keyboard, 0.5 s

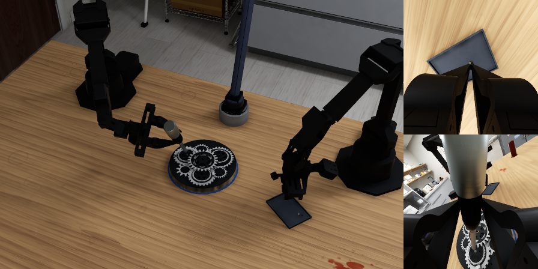R -86 1049 1124, 98 15 -15, -21 50 -84, 29. L 227 1187 1018, -6 100 2, 2 -2 100, 2. Camera 1231, -1 68 73, 100 1 0

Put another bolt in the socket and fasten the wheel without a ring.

R> r1 x5 L> a1 r2 s1 k1 e1 j1 x2
